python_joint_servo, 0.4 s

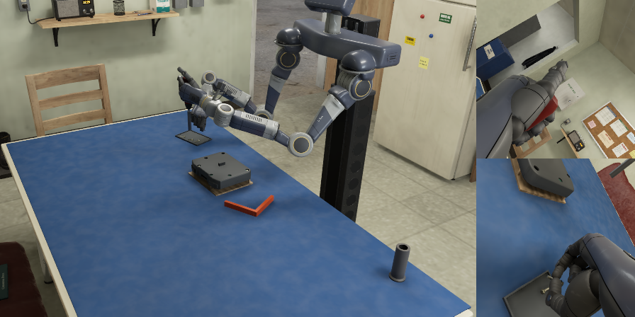R joints 35 22 6 96 41 -107 -77, 436 -341 817, 11 -1 -99, 63 77 6, 0, tips 18 39 106, 19 52 108, 7 45 62, -10 43 56, -22 42 51. L joints -9 49 -31 61 127 -33 -1, 565 -203 1129, -31 -90 29, -95 27 -18, 0, tips 69 -94 79, 21 -47 90, 5 -36 80, -11 -30 67, -28 -39 73. Torso joints 529. Base. Camera 1361 1496 1728, -46 -76 -45, -86 51 2
right.servo_j([0.614, 0.382, 0.103, 1.667, 0.715, -1.876, -1.342])
right.gripper.move(0.000)
right.move_thumb(0.018, 0.039, 0.106)
right.move_index(0.019, 0.052, 0.108)
right.move_middle(0.007, 0.045, 0.062)
right.move_ring(-0.010, 0.043, 0.056)
right.move_little(-0.022, 0.042, 0.051)
left.servo_j([-0.152, 0.860, -0.533, 1.071, 2.213, -0.570, -0.009])
left.gripper.move(0.000)
left.move_thumb(0.069, -0.094, 0.079)
left.move_index(0.021, -0.047, 0.090)
left.move_middle(0.005, -0.036, 0.080)
left.move_ring(-0.011, -0.030, 0.067)
left.move_little(-0.028, -0.039, 0.073)
torso.move(0.529)
base.move(0.000, 0.000, 0.000)

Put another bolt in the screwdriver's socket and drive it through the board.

right.servo_j([0.590, 0.380, 0.089, 1.716, 0.828, -1.882, -1.483])
right.move_thumb(0.021, 0.060, 0.092)
right.move_index(0.024, 0.032, 0.091)
right.move_middle(0.007, 0.045, 0.063)
right.move_ring(-0.010, 0.043, 0.057)
left.servo_j([-0.135, 0.825, -0.577, 1.164, 2.218, -0.409, 0.022])
left.move_thumb(0.065, -0.095, 0.080)
left.move_index(0.022, -0.045, 0.085)
left.move_middle(0.005, -0.037, 0.074)
left.move_ring(-0.011, -0.032, 0.062)
left.move_little(-0.028, -0.039, 0.070)
